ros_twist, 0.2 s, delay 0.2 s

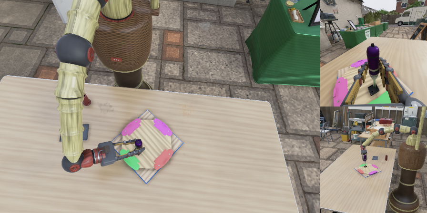R 675 185 155, -38 86 -35, 91 41 0, 34. Base. Camera 858 241 959, -45 4 -89, -7 99 8

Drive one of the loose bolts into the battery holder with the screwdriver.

twist: {linear: {x: 0.000, y: 0.000, z: 0.000}, angular: {x: 0.00, y: 0.00, z: 0.00}}
gripper: {position: 0.020}
cmd_vel: {linear: {x: 0.000, y: 0.000}, angular: {z: 0.00}}
